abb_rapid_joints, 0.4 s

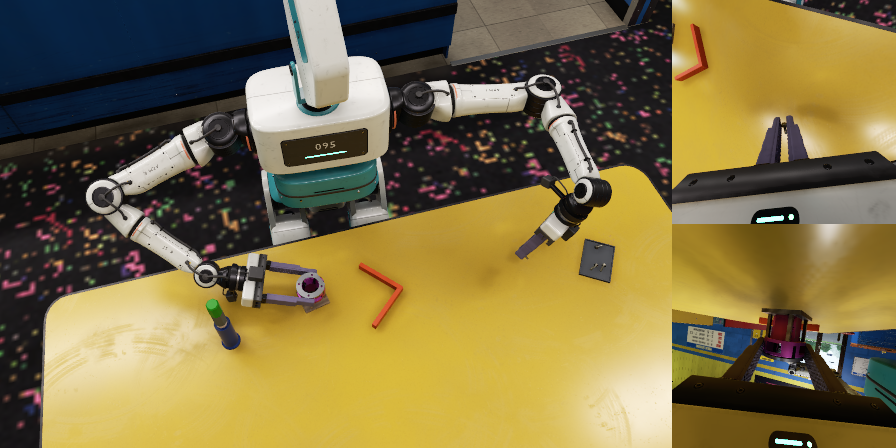R joints 64 73 -103 119 1 27 -127, 367 -89 62, 21 95 -23, -98 21 0, 72. L joints 71 88 -70 90 112 -91 40, 375 459 78, -3 -38 -92, -62 74 -28, 11. Torso joints 256. Base. Camera 1045 -69 1379, -54 5 -84, 16 99 -5
T_ROB_R: MoveAbsJ [64.5,73.4,-103.0,119.0,0.9,27.4,-126.6], vmax, fine, tool0;
T_ROB_R: g_MoveTo 71.7;
T_ROB_L: MoveAbsJ [70.5,87.6,-70.5,89.9,111.9,-90.9,40.2], vmax, fine, tool0;
T_ROB_L: g_MoveTo 10.6;
Set_torso [256.5];
Set_base [0.0,0.0,0.0];

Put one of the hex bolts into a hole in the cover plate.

T_ROB_R: MoveAbsJ [64.5,73.4,-103.0,119.0,0.9,27.3,-126.6], vmax, fine, tool0;
T_ROB_R: g_MoveTo 65.2;
T_ROB_L: MoveAbsJ [67.9,86.8,-69.7,99.0,122.3,-84.5,56.3], vmax, fine, tool0;
T_ROB_L: g_MoveTo 0.0;
Set_base [0.0,0.2,0.0];
